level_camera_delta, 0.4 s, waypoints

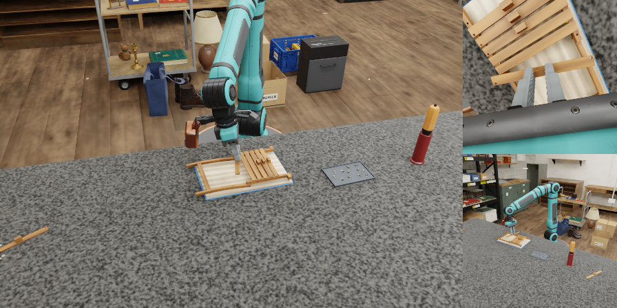R 21 776 1072, 25 97 -1, -1 -1 -100, 17. Base. Camera 855, 0 58 81, 100 0 0

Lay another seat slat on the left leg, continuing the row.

R602500526500471499484 B500500500
